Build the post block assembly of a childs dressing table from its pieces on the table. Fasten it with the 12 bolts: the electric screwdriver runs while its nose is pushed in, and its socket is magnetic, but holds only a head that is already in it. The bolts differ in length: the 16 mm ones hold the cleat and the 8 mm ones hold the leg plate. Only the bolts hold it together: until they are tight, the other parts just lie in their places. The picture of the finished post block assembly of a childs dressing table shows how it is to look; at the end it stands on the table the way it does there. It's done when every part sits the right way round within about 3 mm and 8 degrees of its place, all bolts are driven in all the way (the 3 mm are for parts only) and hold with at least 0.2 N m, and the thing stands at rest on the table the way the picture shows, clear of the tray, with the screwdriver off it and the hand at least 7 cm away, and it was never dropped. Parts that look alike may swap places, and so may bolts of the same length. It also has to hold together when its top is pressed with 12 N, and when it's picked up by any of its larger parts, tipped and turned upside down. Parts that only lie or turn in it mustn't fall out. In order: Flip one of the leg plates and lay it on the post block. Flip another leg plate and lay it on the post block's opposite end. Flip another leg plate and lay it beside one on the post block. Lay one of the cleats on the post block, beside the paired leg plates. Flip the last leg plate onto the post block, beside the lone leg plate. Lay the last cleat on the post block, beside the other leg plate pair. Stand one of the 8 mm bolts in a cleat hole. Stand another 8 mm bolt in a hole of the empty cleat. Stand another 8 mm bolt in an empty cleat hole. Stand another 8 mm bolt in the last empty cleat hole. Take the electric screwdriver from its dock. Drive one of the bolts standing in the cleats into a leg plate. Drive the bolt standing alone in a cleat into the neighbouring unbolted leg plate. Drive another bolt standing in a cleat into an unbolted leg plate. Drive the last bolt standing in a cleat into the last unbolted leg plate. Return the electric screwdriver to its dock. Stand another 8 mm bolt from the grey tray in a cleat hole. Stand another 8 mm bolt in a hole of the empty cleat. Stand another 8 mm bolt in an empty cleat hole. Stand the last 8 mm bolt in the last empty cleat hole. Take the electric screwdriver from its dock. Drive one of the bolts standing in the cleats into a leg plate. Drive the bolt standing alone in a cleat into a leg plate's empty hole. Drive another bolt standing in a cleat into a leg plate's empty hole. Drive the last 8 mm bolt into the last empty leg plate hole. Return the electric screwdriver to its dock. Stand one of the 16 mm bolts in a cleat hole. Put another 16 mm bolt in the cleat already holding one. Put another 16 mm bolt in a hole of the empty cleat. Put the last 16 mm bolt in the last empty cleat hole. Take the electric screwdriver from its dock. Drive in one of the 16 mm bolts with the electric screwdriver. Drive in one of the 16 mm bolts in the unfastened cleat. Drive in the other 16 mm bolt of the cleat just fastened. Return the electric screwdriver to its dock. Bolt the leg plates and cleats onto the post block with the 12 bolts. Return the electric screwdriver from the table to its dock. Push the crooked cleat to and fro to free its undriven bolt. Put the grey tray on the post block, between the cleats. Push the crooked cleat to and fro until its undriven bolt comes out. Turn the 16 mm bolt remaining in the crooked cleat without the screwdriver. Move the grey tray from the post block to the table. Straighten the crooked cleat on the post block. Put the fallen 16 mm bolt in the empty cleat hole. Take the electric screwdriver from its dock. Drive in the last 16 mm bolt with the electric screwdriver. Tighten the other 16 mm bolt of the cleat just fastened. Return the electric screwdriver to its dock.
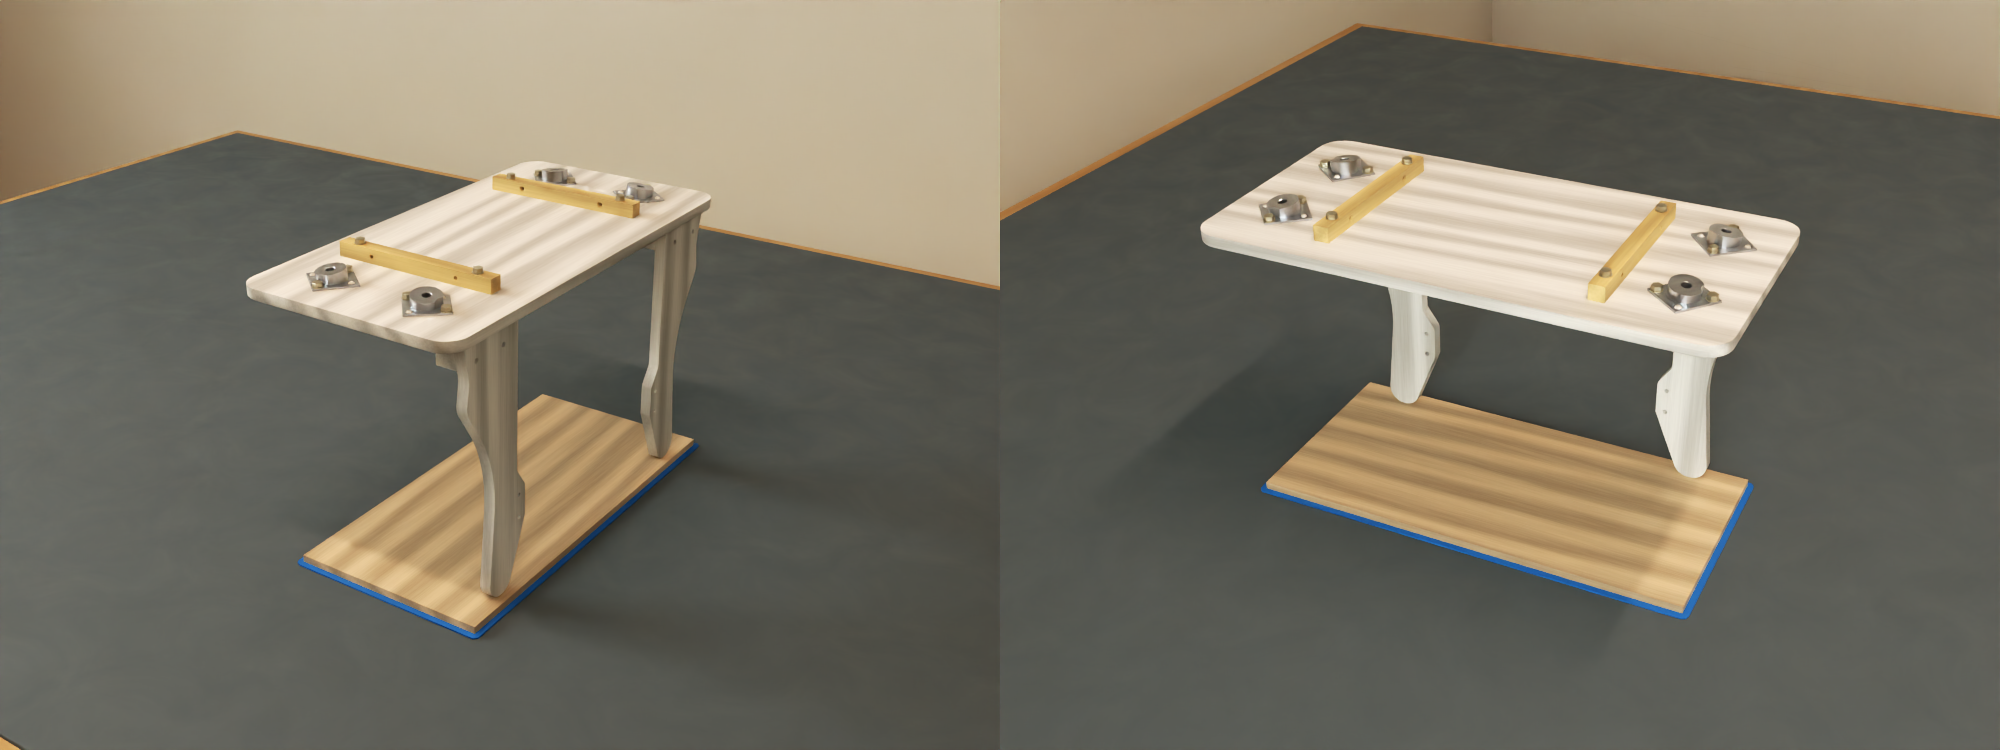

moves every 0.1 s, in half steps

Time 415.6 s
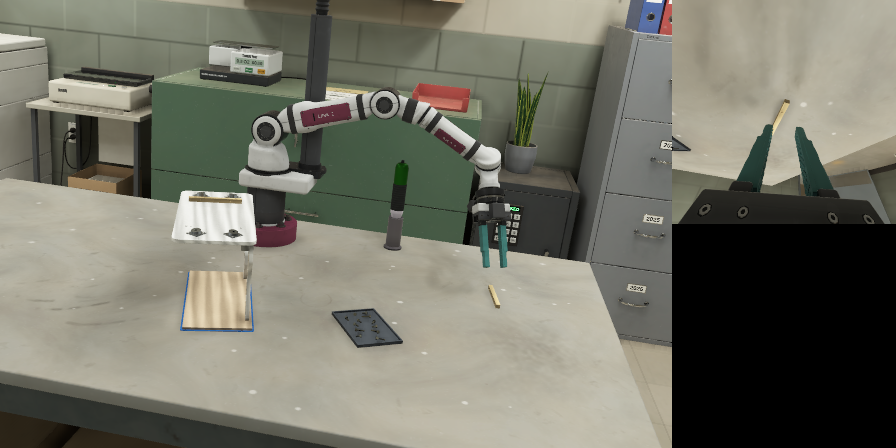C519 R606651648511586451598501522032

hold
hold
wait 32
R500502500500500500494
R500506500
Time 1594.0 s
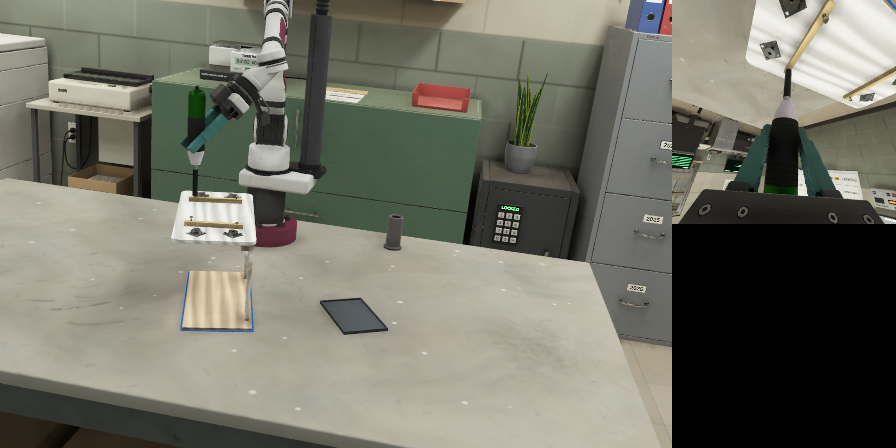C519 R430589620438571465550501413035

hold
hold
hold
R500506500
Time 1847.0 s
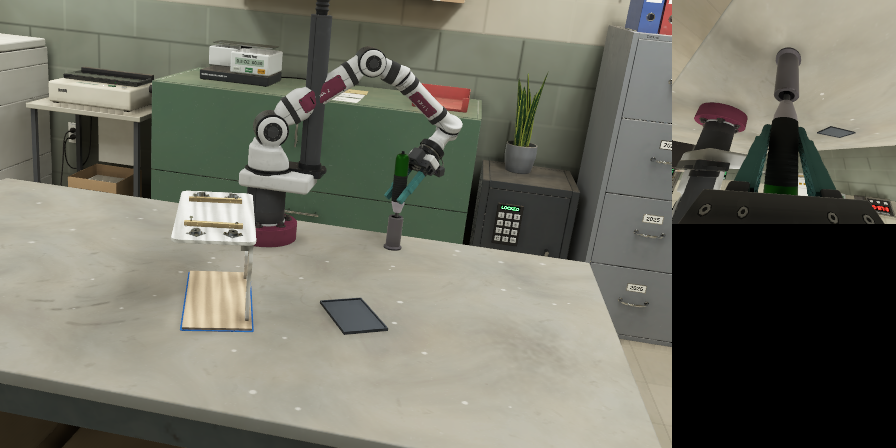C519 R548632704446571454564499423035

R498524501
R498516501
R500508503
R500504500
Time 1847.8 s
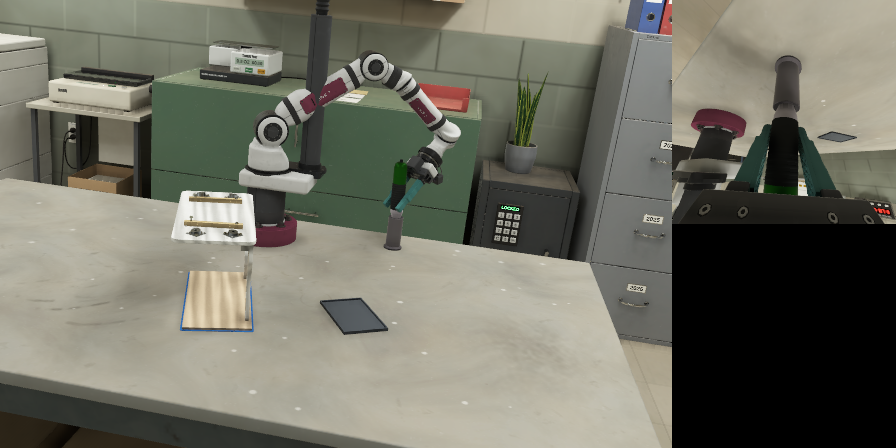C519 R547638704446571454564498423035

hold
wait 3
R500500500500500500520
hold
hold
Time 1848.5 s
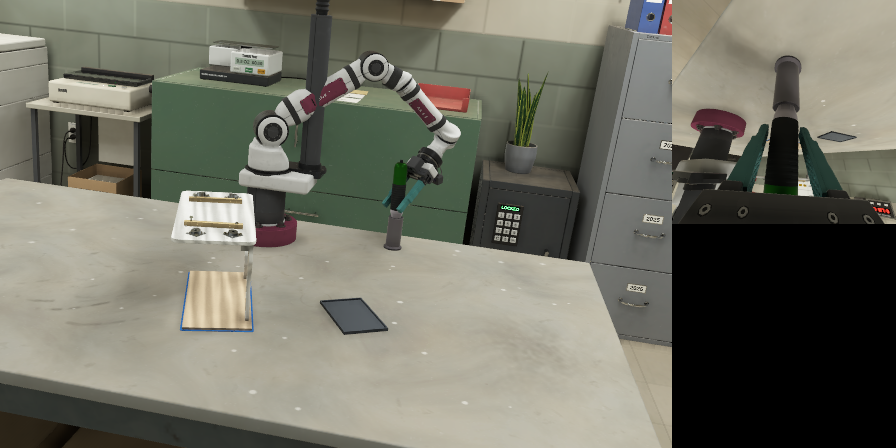C519 R548638704446571454564498423051

hold
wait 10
R501500502500500500490
R501498502
R502496503
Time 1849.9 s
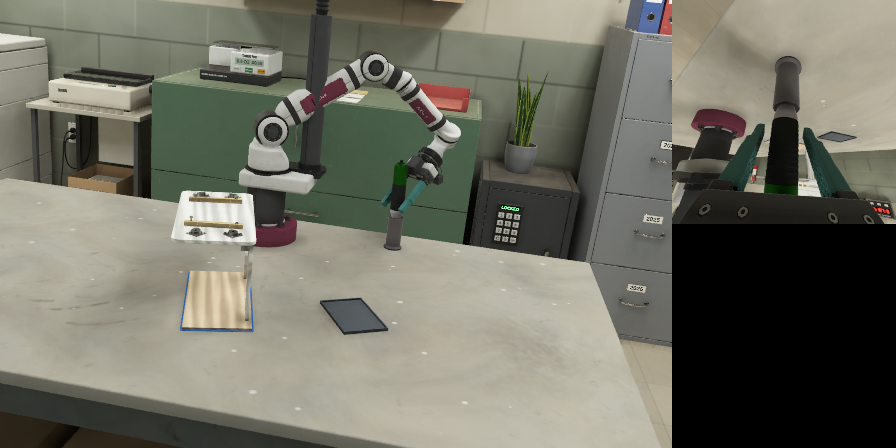C519 R548638705446571454564498423055

R506492505501500502500
R510488507
R509490506
R506492505
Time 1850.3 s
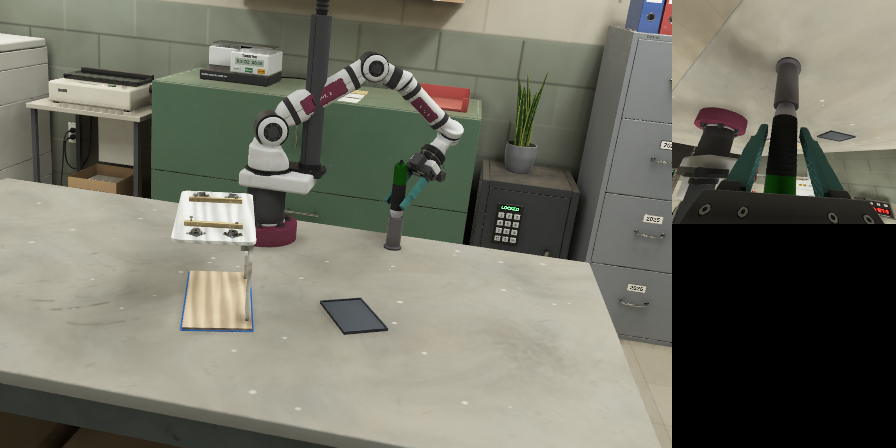C519 R549636706446571454564499423045

hold
hold
hold
R500500500500500500460
R500500500500500500460
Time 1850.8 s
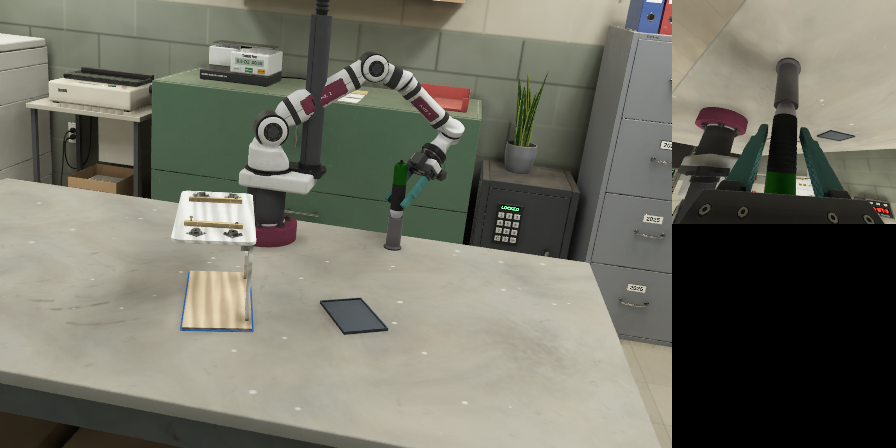C519 R550635706446571454564499423045

R500500500500500500460
R500500500500500500464
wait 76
R500498500
R500494500
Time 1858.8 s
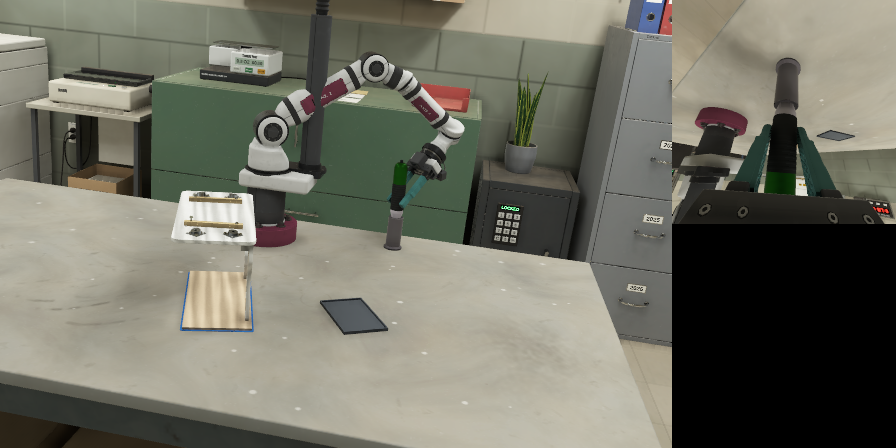C519 R550635706446571454564499423036

R500482500
R502462499
R503442500
R503426500
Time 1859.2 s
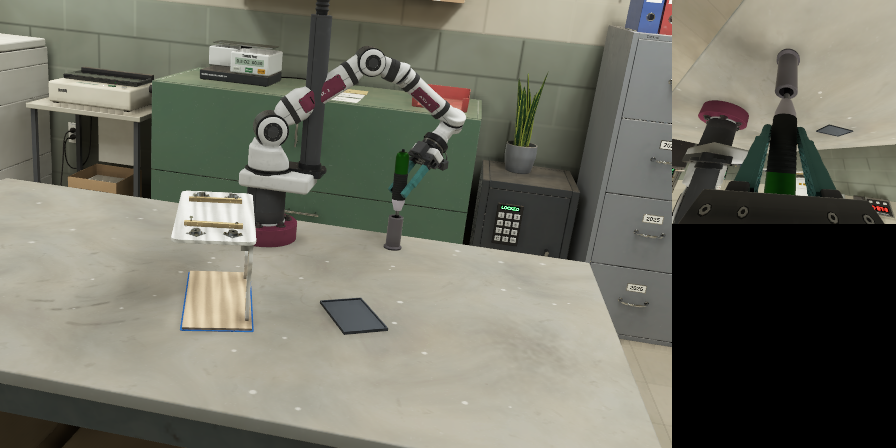C519 R550628706446571455564499423036

R504420499500500500500
R507424500504500499500
R512438499512500496500
R518458494521500495500
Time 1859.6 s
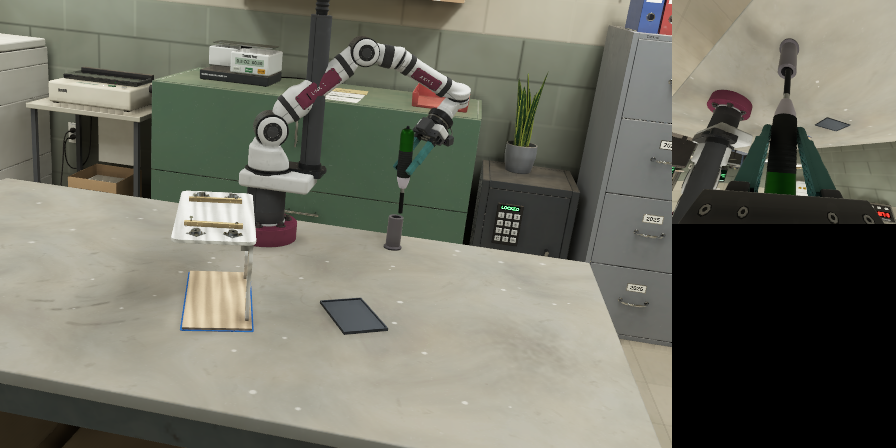C519 R552612706448575460564503423035

R524478489528498494500
R525498487532498493500
R522512483535496494500
R518518481536496495500
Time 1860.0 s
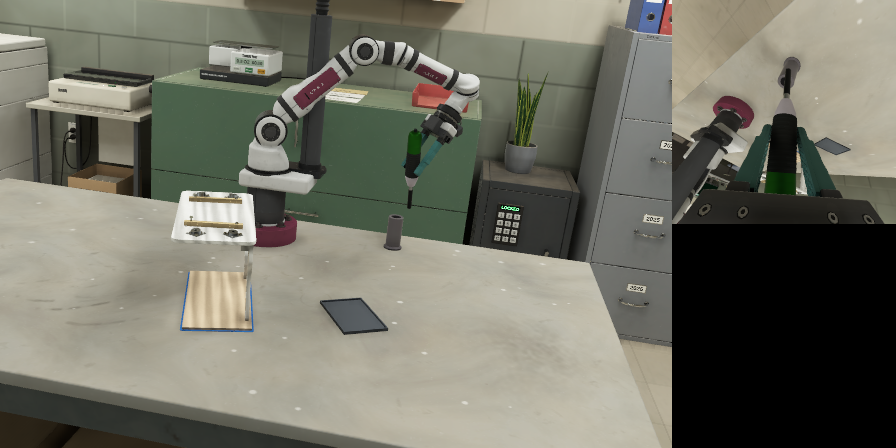C519 R556612703451584476565517426035

R517522480537496493500
R516524478536498491500
R516526478537498490500
R515528479536498488500
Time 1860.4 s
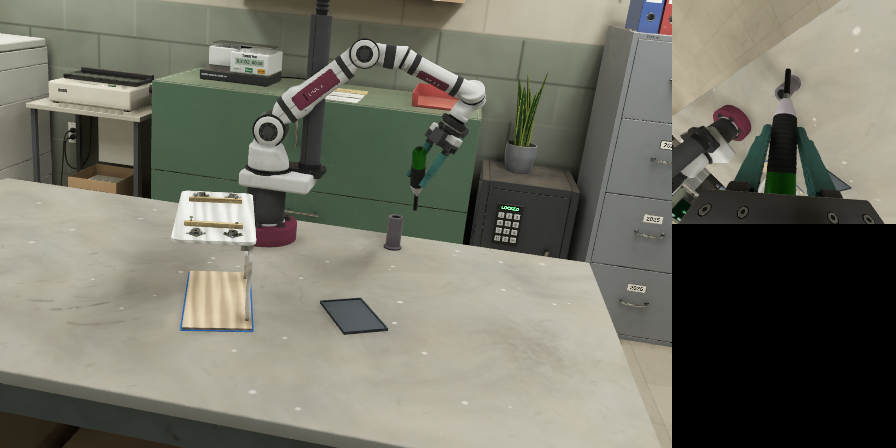C519 R560618699456590502568535436035

R515530479535498487500
R518532477534500485500
R518532474534502482500
R517532472532506479500
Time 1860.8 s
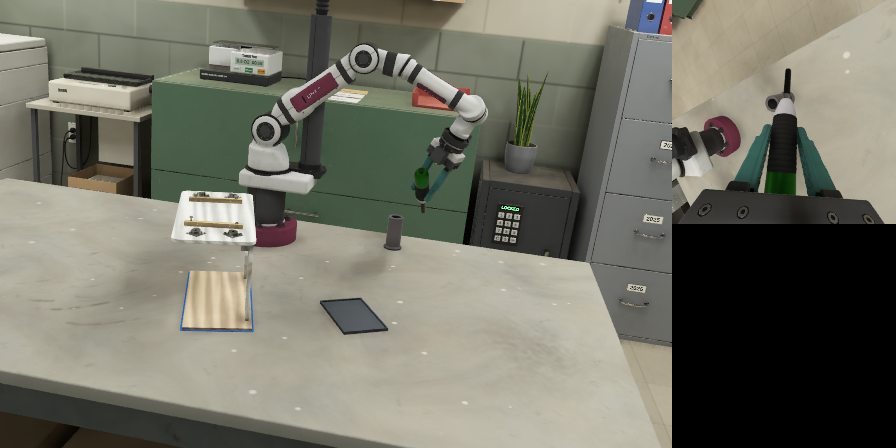C519 R564625694467591526573542446035

R519532471531506477500
R521532467528508477500
R520532463524510475500
R521530457521512472500
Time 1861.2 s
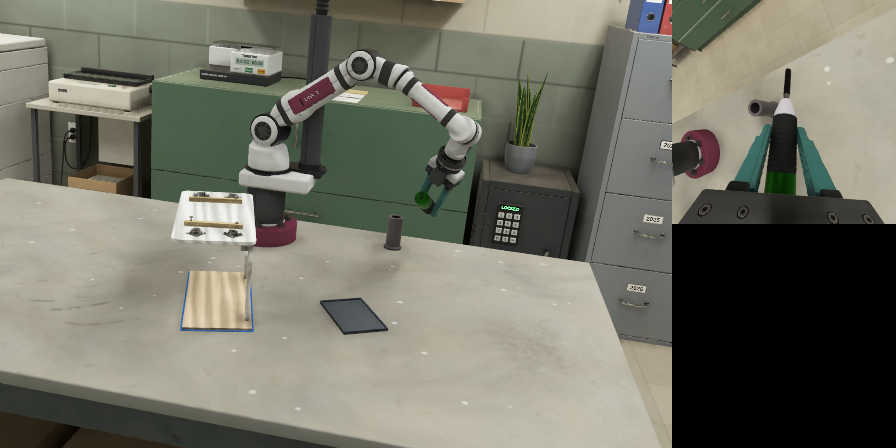C519 R568632687485588546577540450035

R521530452519514471500
R521530447516518471500
R522530442512520469500
R522530432509522468500
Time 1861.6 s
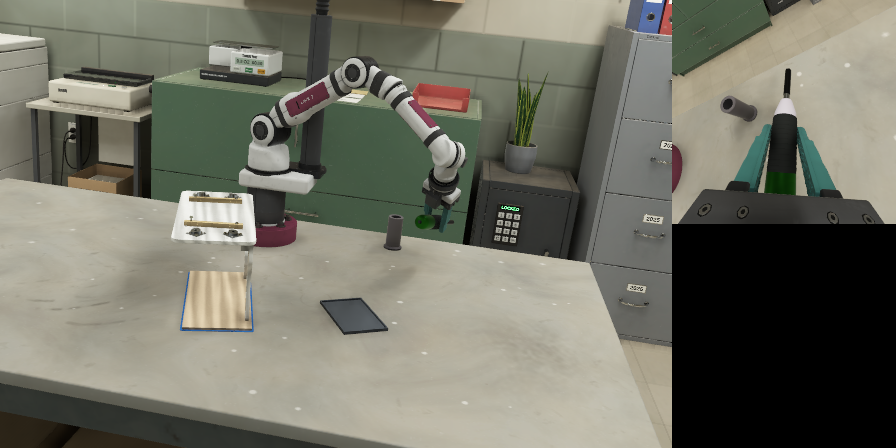C519 R572638677506583556578531445035

R520530426507522470500
R518530420503524470500
R514530415499528471500
R506530408495530474500
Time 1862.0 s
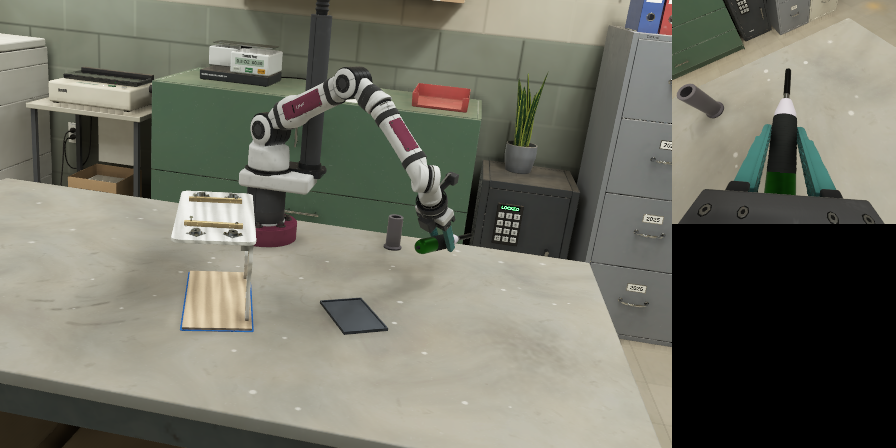C519 R577645659537575555571515431035

R500532406493528478500
R495532409493526480500
R492536422492524483500
R492538442493518490500
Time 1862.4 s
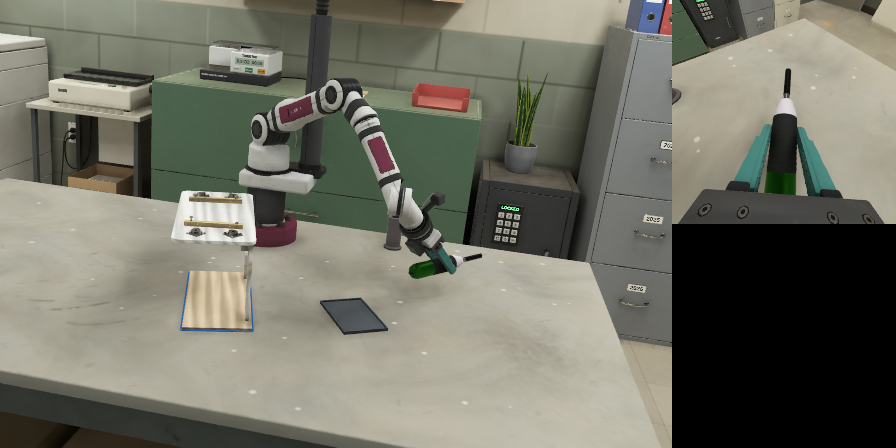C519 R576652641556571543560502420035

R494538465494512495500
R498534484
R499528496
R502520499
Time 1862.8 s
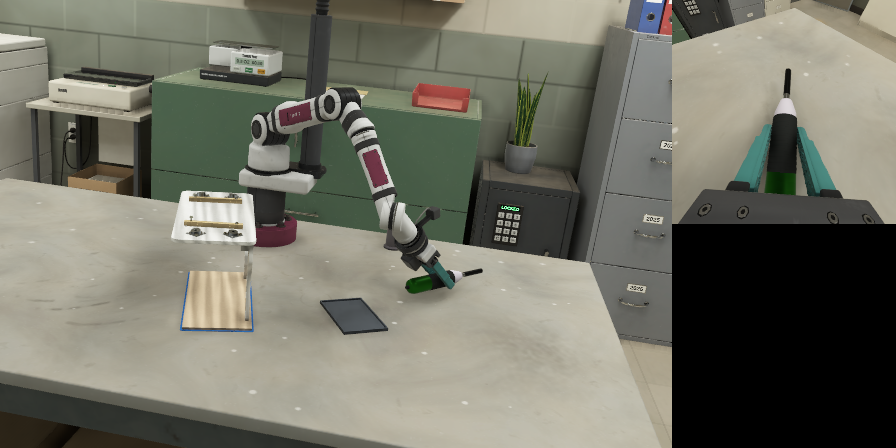C519 R576659638558571540557500418035

R500512500
hold
hold
hold
hold
hold
hold
hold
R500498500
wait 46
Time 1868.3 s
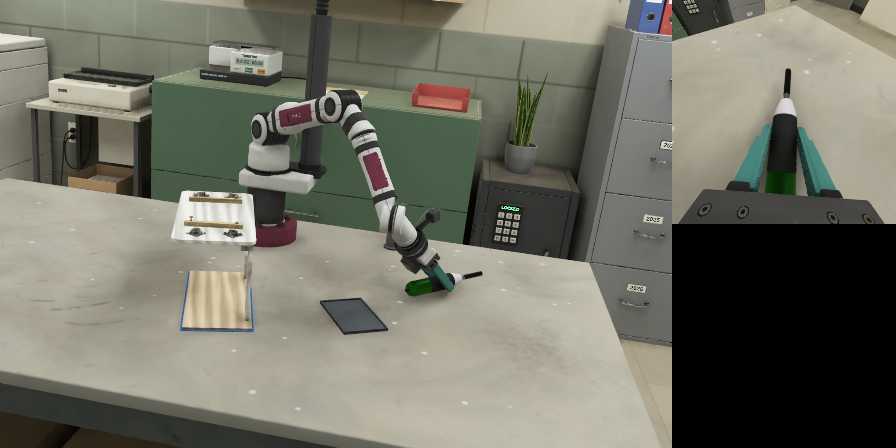C519 R576661638558571540557500418035

R500502500
R498506501
R499508498
R499510498
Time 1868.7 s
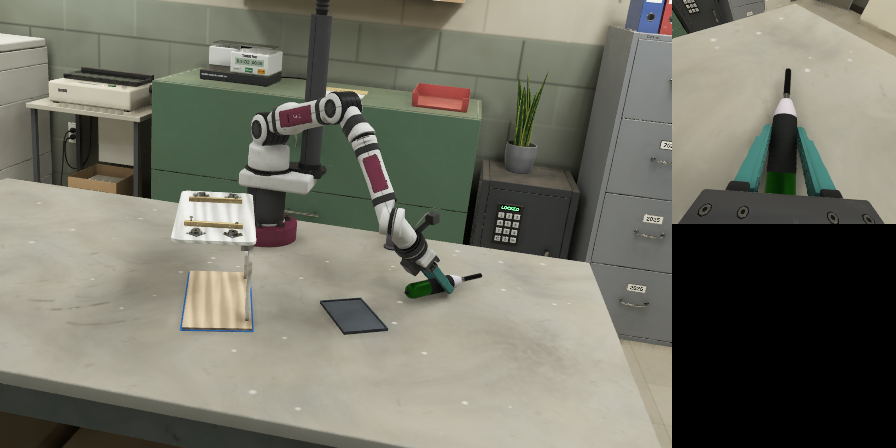C519 R576662638558571540557500418035

R500508500
R500506500
hold
R499502498
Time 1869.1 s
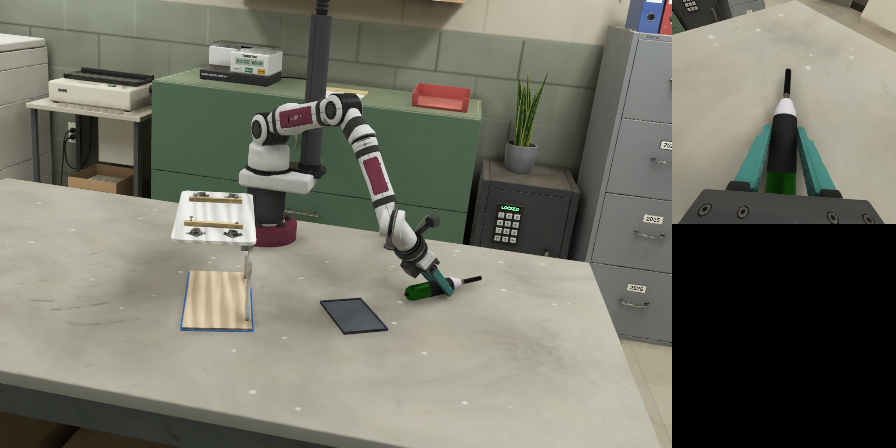C519 R576663638558571540557500418035

R499502498
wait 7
R500504500500500497514
R500504500500500497509
hold
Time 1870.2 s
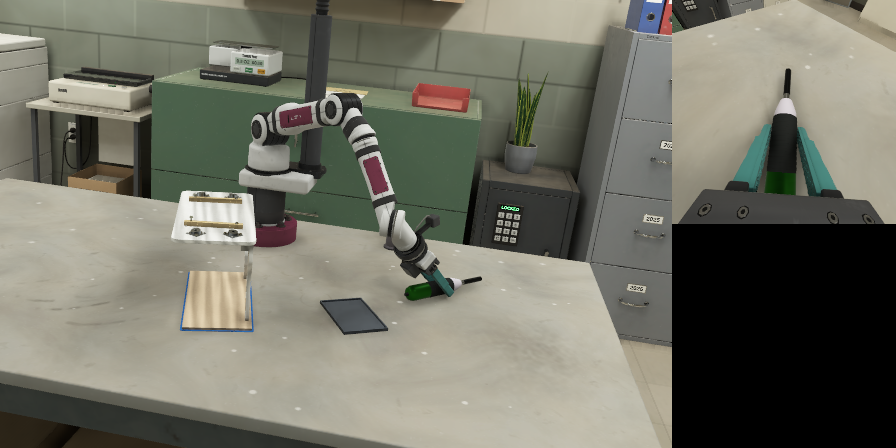C519 R576664638558572539556499417044

hold
R500500500502500499500
hold
hold
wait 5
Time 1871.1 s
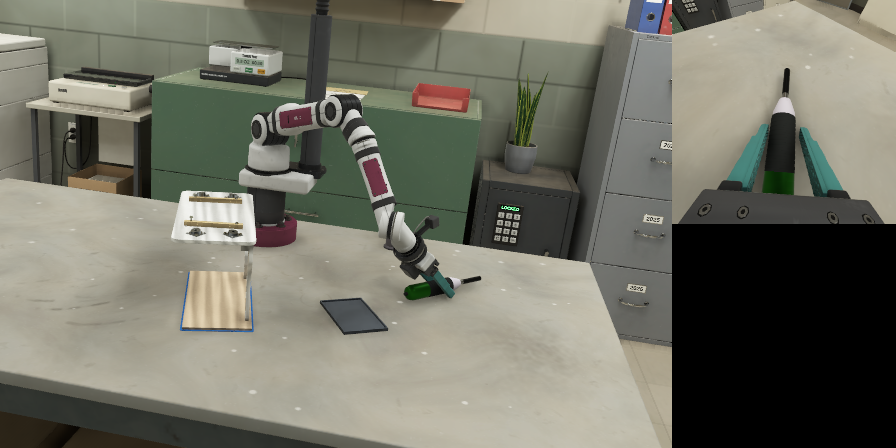C519 R576664638558571540556500417044

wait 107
R501496502
R502494503
R512492509
R524492515
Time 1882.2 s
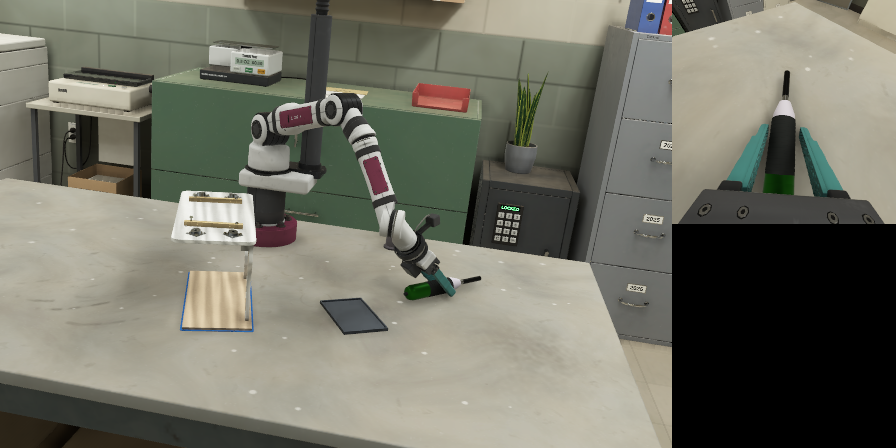C519 R577663639558571540556500417044

R535494524
R541496529
R547498533
R548498531
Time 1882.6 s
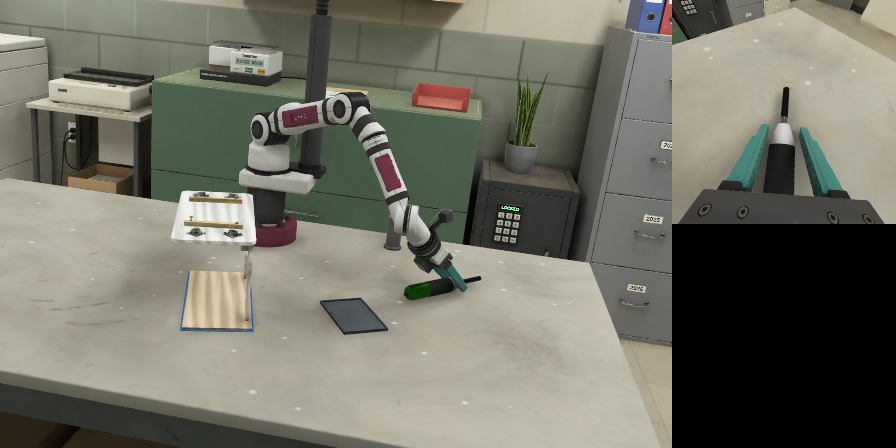C519 R585662645558571540557500418044

R541500529
R532502523
R524502515
R514500509
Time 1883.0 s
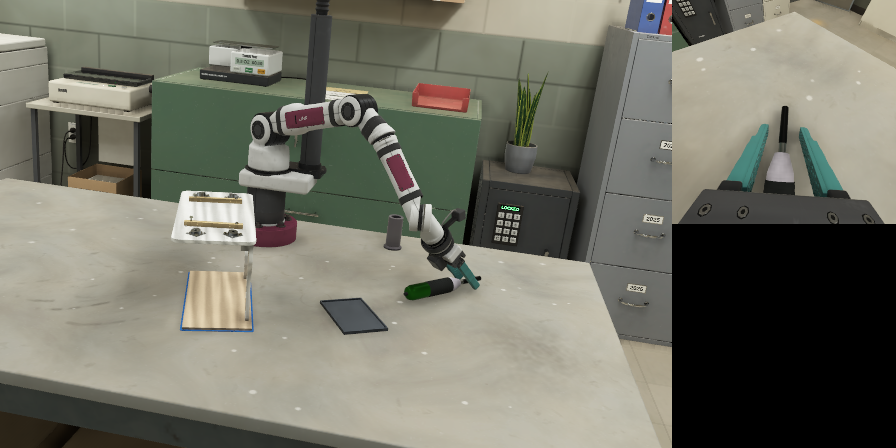C519 R592662650558571540556500417044

hold
hold
hold
hold
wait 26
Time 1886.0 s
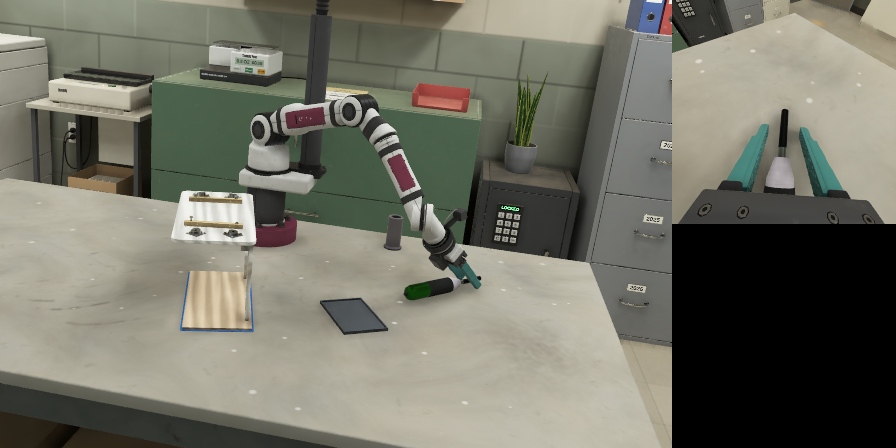C519 R593662650558571540556500417044

R500502500500502500479
R500504500
R501506502
R501508502
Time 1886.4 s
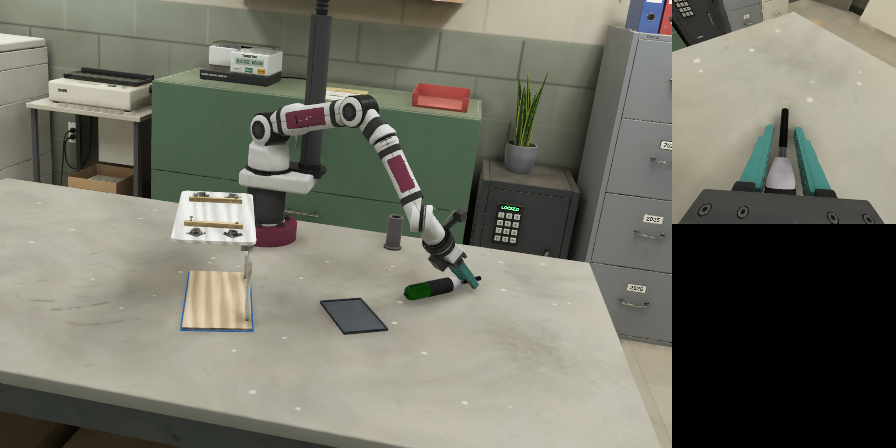C519 R593663650559571539556500417029

R501510502
R500508500
hold
hold
R500502500500500500477
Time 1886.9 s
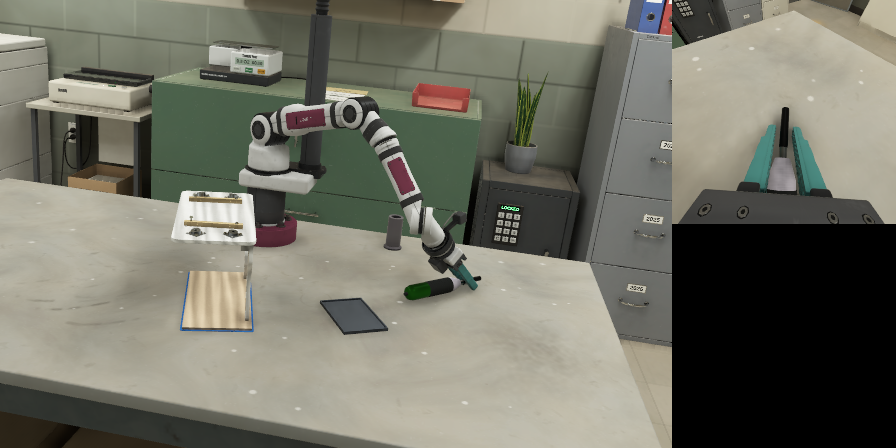C519 R593664650559571539556500417023

hold
hold
hold
hold
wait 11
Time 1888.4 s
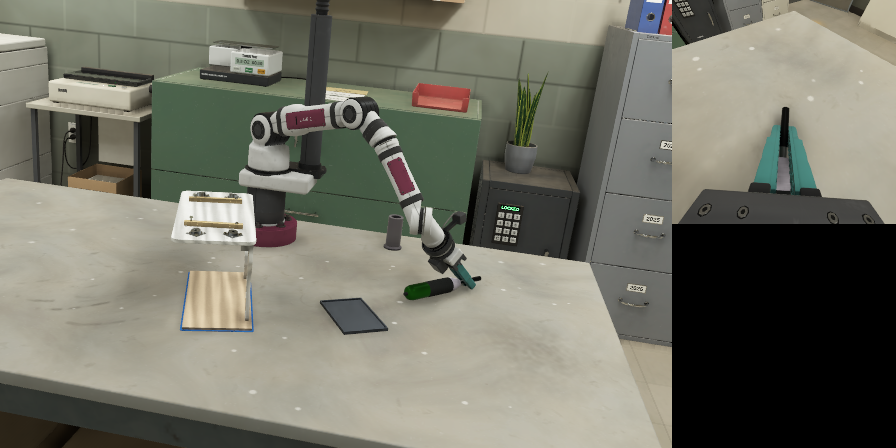C519 R593664650559570539556500417010

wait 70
R500502500
R500500500
R500496500
R500490500
R500482500
R499480498
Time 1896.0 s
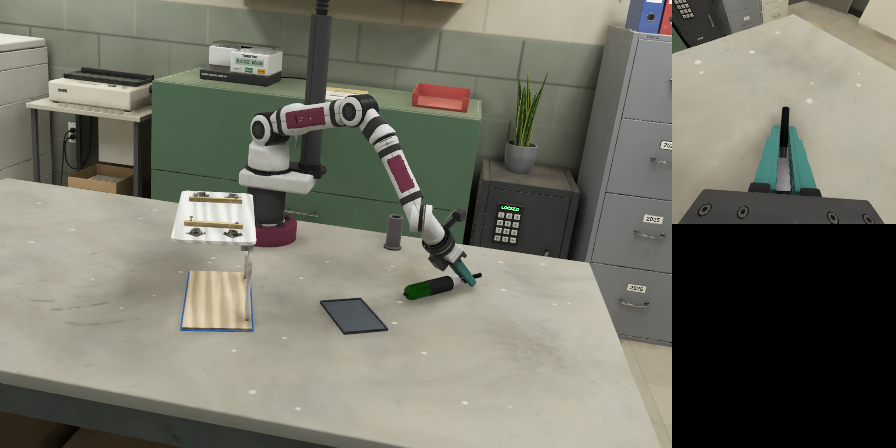C519 R593662651559570539556500417011

R499482498
R500482497
R500486500
R500494500
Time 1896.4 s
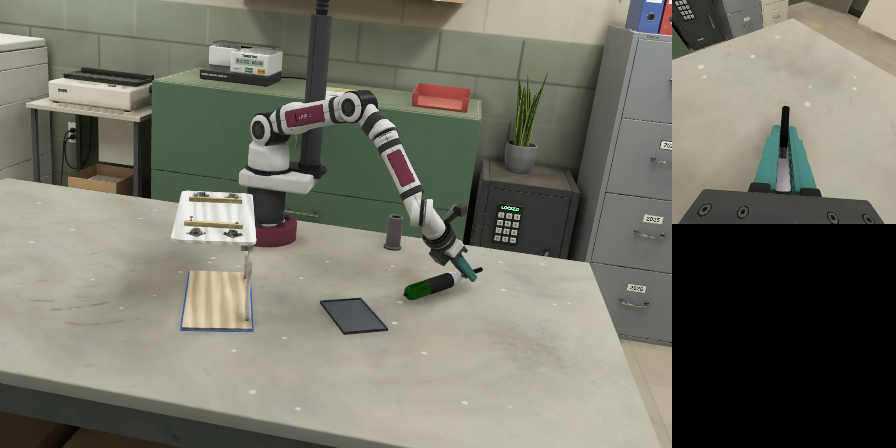C519 R593659650559570539556500417010

hold
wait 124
R500498500
R500496500497500500500
R500494500494502495500
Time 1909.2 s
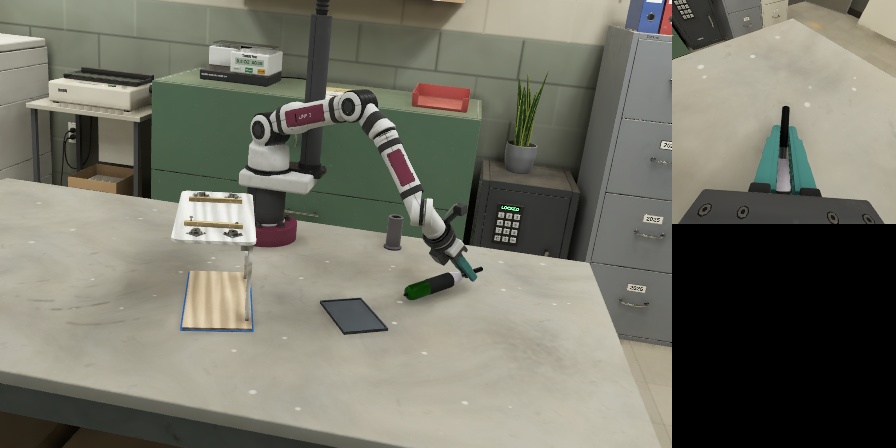C519 R593659650560570539556498417010

R502494499491502492500
R502492499489502488500
R502490499486502485500
R502488499484502482500
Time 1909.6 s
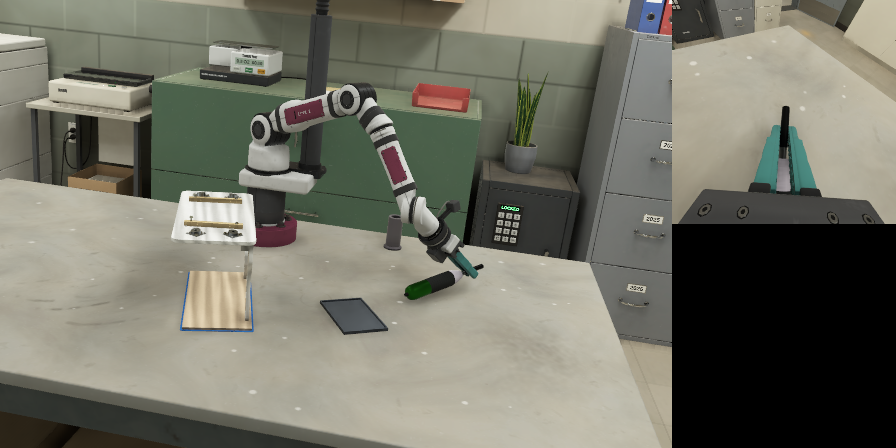C519 R594657650567567533554487417010

R499490498482504483500
R499490498484504485500
R500490497484504485500
R500488497484504485500
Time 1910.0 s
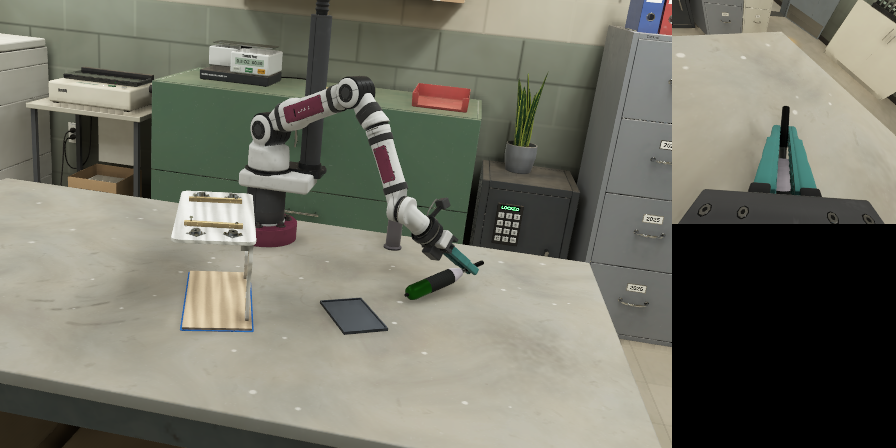C519 R594655650577560522548469418010

R498488497484504485500
R496490498484504485500
R499490498484504485500
R500490497485506484500
